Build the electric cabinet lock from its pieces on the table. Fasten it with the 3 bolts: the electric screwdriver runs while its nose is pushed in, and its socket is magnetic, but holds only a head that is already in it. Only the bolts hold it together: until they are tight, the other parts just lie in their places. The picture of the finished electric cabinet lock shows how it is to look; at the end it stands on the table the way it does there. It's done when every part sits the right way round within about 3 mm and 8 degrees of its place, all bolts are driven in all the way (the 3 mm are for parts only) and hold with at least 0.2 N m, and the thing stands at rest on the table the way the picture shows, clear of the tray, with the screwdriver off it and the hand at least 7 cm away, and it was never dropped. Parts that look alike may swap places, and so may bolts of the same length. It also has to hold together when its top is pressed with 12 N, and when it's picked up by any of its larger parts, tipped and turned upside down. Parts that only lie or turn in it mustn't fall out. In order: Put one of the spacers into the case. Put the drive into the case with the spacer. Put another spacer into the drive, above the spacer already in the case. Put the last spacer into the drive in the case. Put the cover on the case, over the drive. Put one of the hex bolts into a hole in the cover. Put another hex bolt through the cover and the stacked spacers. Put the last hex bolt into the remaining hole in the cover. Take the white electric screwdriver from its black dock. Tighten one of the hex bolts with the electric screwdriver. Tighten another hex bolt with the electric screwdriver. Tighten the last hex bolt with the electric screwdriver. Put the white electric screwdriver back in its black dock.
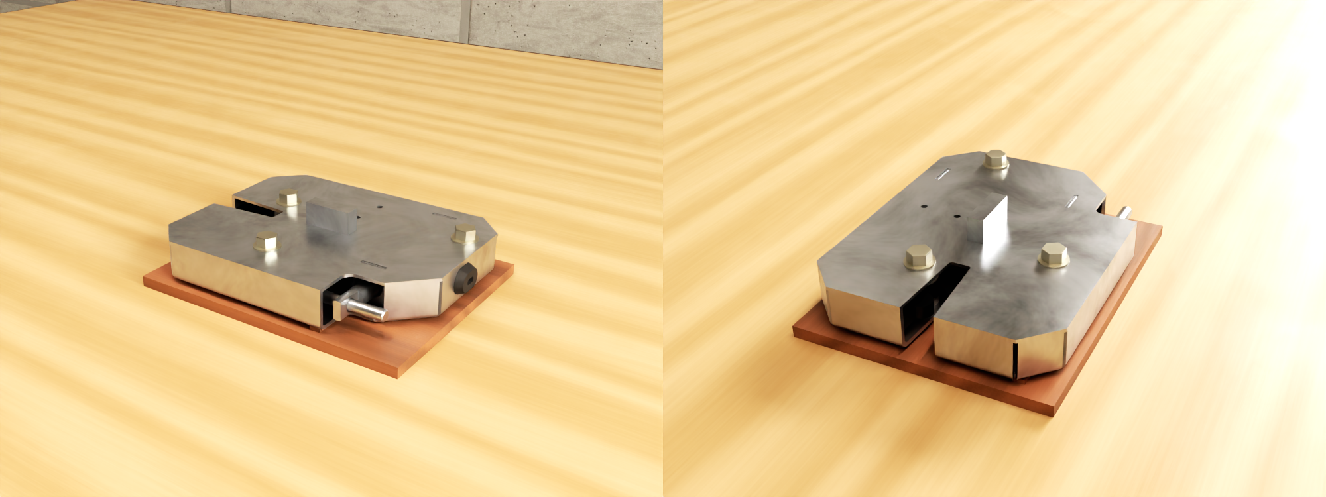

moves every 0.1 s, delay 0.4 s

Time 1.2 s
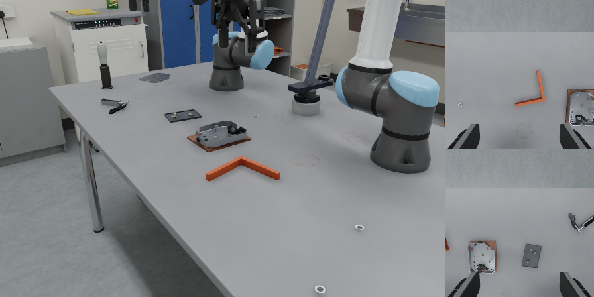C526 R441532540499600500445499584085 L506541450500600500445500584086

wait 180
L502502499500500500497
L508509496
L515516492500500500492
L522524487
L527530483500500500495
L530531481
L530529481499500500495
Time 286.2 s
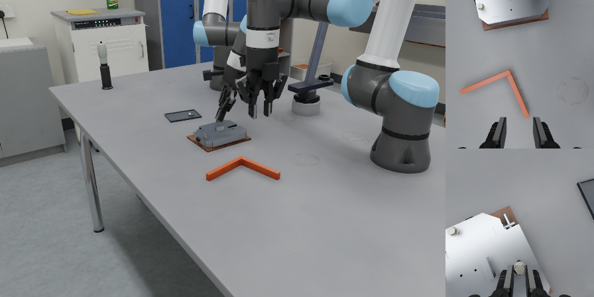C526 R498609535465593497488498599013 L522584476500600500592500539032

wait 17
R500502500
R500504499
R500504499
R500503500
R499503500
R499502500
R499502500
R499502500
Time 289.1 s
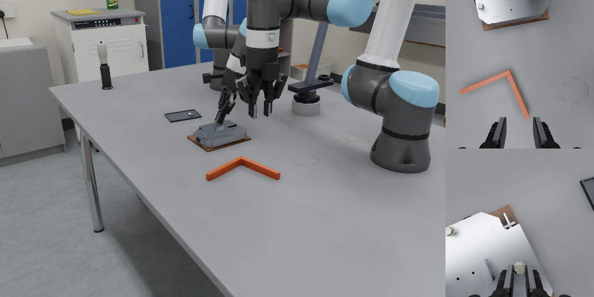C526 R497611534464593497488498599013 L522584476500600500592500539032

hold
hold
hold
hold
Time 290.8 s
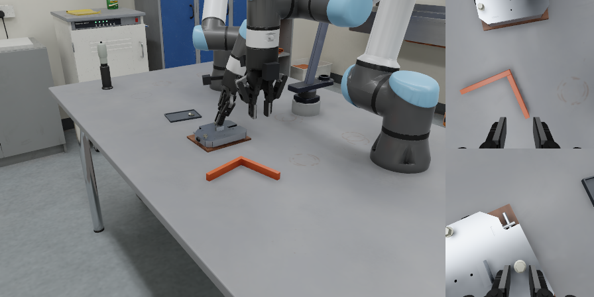C526 R497612534465593497488498599021 L522584476500600500592500539032

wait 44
R500495500
R500484500
R499476503500500498500
R495475506500500493500
R491480510501501488500
R488491514502501485500
R486498516502501482500
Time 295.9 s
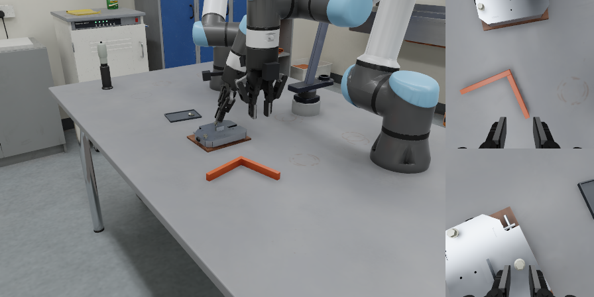C526 R497608535465594497488499599022 L522584476500600500592500539032

R486501516502501481500
R486501516501501481500
R486502517501501482500
R486502517502500481504
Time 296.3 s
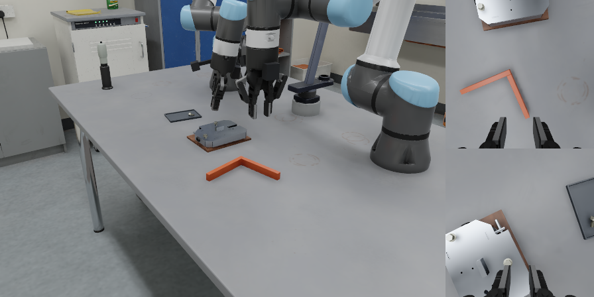C526 R493601540483598499489499599021 L522584476500600500592500539032

R486502517502500481500
R486501517502501482500
R485501517502501481497
R485500517503501481500
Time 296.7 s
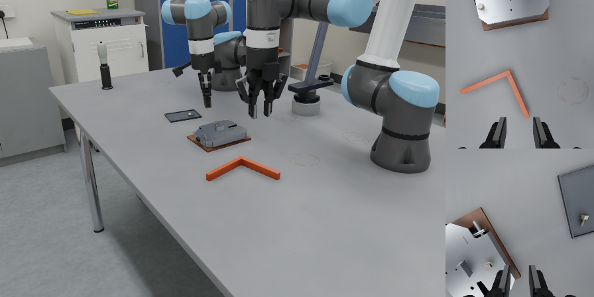C526 R487602547511599500490501599022 L522584476500600500592500539032

R485500517503500482500
R485500517502500482500
R485500516502500481500
R486501516503500481500
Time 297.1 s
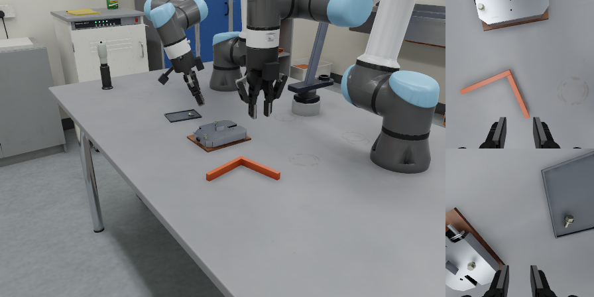C526 R481602555538592502491501600022 L522584476500600500592500539032

R486502516503500481500
R486503516503500482500
R485504516503500482500
R487510515502500483500
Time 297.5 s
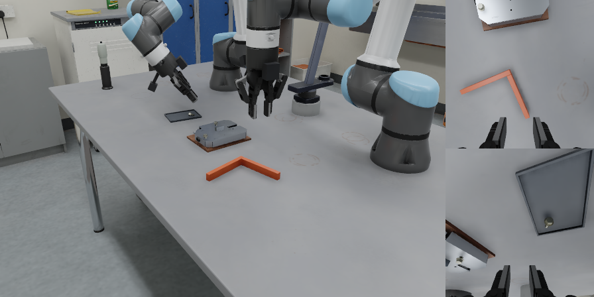C526 R474602562562578504492501600022 L522584476500600500592500539032

R492520510502500488500
R496524505502499494500
R498520502501499498500
R499513500
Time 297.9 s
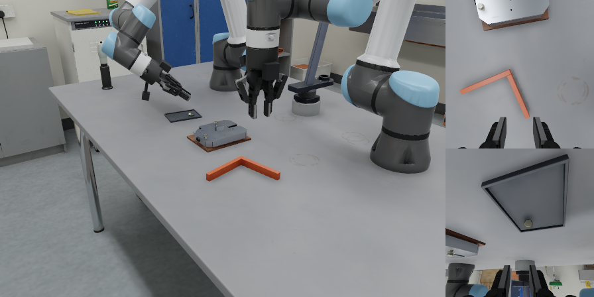C526 R468603569581559505493500600022 L522584476500600500592500539032

R500506500
hold
hold
hold
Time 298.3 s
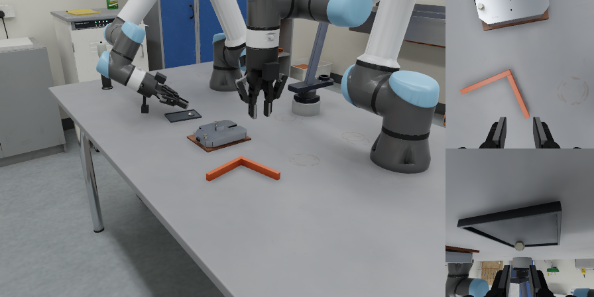C526 R466612571586551507493499600022 L522584476500600500592500539032

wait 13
R501501500500500500503
R503507500500499500503
R506512500500497500494
R507511500
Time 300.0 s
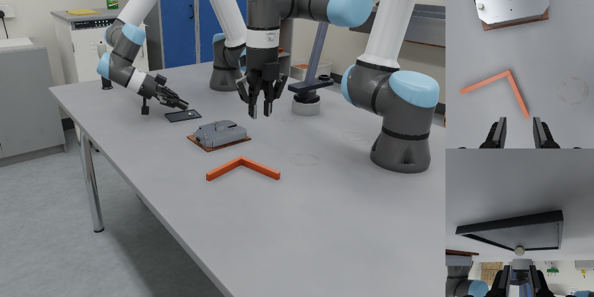C526 R466613571585551507493499600022 L522584476500600500592500539032

R505507500500499500500
R504505500
R504505500
hold
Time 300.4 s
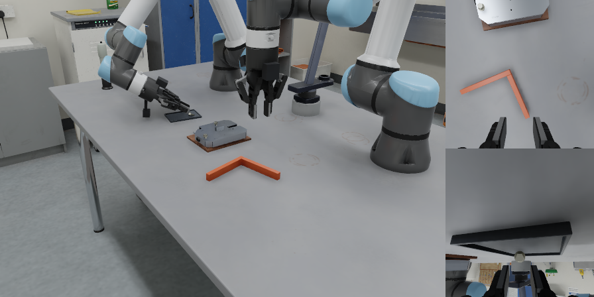C526 R468615571585551509490499600024 L522584476500600500592500539032

hold
R500500500500500500480
hold
hold
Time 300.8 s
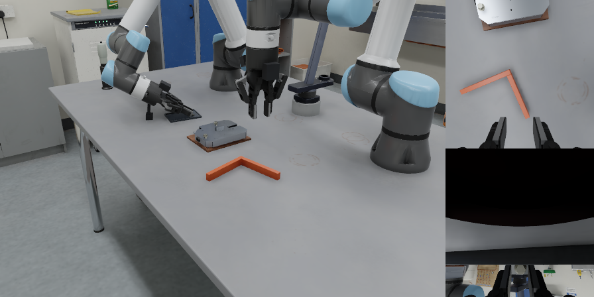C526 R470618571585551510489499599020 L522584476500600500592500539032

hold
hold
hold
hold
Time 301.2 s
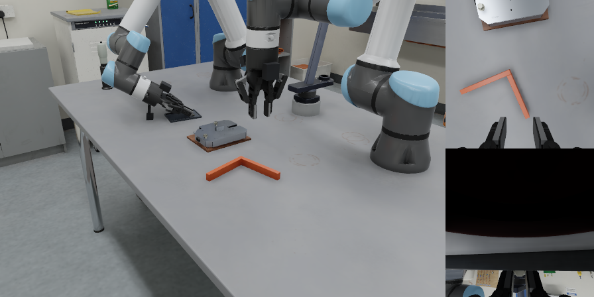C526 R470618571585551510489499599013 L522584476500600500592500539032

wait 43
R500499500
R500491500
R500478500
R503468496500500504500
R509463490500500508500
R515471485499500512500
R519483482498500516500
R521492480498501518500
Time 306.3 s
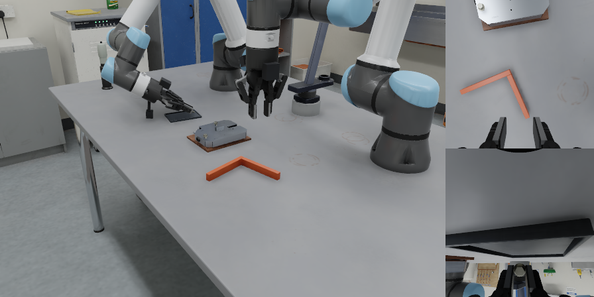C526 R470614571585551509490499599013 L522584476500600500592500539032

R520496478498501519500
R521499477498501519500
R521500478498501519500
R520499477497501519500
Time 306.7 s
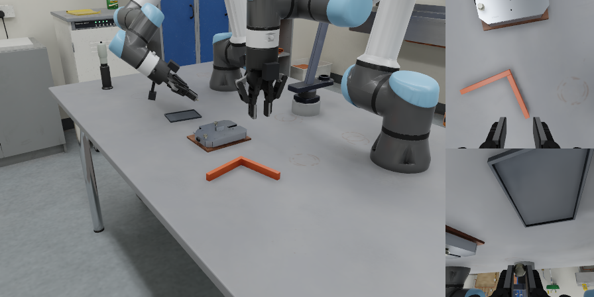C526 R476602565574566509489498599013 L522584476500600500592500539032

R520498477497501519500
R520498478498501520500
R521500478498501520500
R521500477497501519500
